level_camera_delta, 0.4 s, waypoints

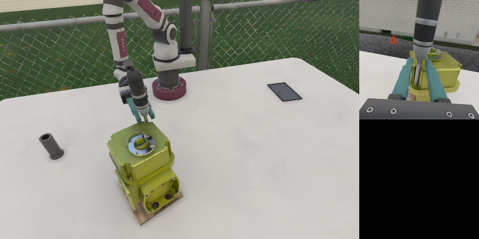R -109 353 427, 41 7 -91, -91 0 -42, 26. Camera 561, -2 65 76, 100 4 0

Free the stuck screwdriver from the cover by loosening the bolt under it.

R504500492500500500500
